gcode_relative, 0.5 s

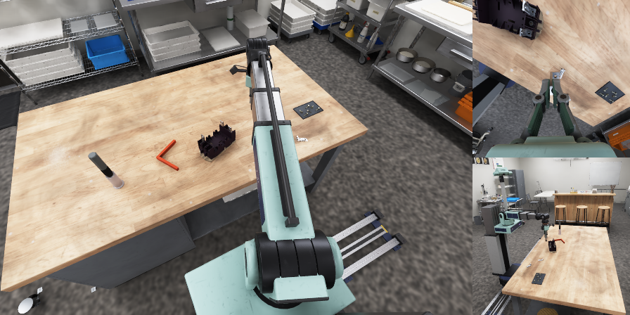R 671 -266 254, 0 -1 -100, 66 -76 1, 4. Base. Camera 20 138 899, 52 -25 -82, -44 -90 0

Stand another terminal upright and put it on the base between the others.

G91 G1 X30.8 Y85.2 Z26.9 A0.0 B-0.2 C-15.0 S0.0
